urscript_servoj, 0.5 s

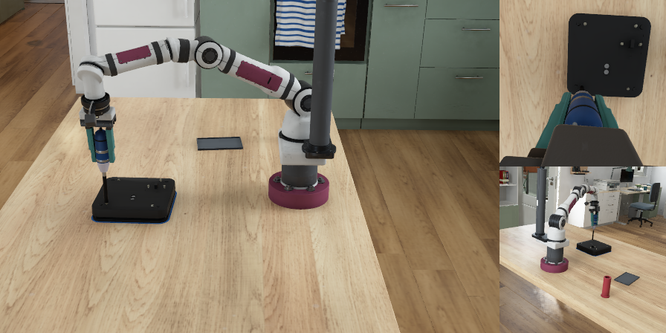R joints -19 56 45 -39 100 84, 513 138 173, -1 -15 -99, -100 8 0, 34. Camera 144 1802 893, 0 -91 -41, -100 0 1
servoj([-0.3284, 0.9708, 0.7838, -0.6856, 1.7438, 1.4595])
rq_move(147)

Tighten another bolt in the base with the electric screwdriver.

servoj([-0.3286, 0.9800, 0.7888, -0.6793, 1.7297, 1.4685])
rq_move(255)
